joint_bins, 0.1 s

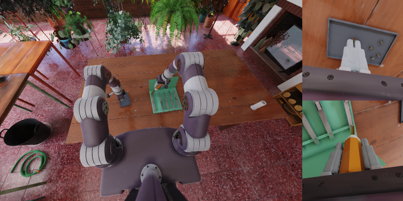R joints 3 36 32 75 38 38 -33, 529 -129 909, 10 37 -92, -2 93 37, 35. L joints 1 55 20 80 0 25 -76, 501 196 803, 0 0 -100, 97 26 0, 2. Torso joints 734. Base. Camera 11 -8 1593, 49 -6 -87, -12 -99 0

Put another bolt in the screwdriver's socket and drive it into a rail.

128 128 128 128 128 128 128 68 128 128 128 128 128 128 128 0 128 128 128 128
